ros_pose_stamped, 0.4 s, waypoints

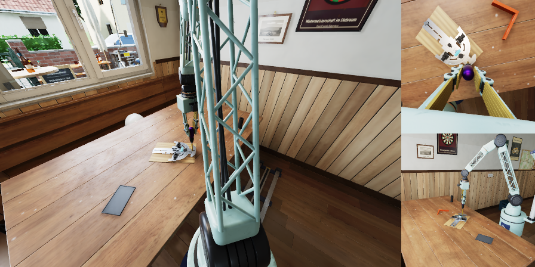R 464 -406 955, 0 -1 -100, -40 -92 0, 34. Base. Head -56 37. Camera 28 138 1456, 45 -67 -60, -83 -56 0
pose: {position: {x: 0.4642, y: -0.4059, z: 0.9545}, orientation: {x: 0.979, y: -0.203, z: 0.003, w: 0.003}}
gripper: {position: 0.0342}
base: {forward: 0.0000, left: 0.0000, turn_left: 0.000}
head: {pan: -0.981, tilt: 0.641}

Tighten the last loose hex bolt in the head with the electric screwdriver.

pose: {position: {x: 0.4642, y: -0.4059, z: 0.9505}, orientation: {x: 0.979, y: -0.203, z: 0.002, w: 0.003}}
gripper: {position: 0.0000}
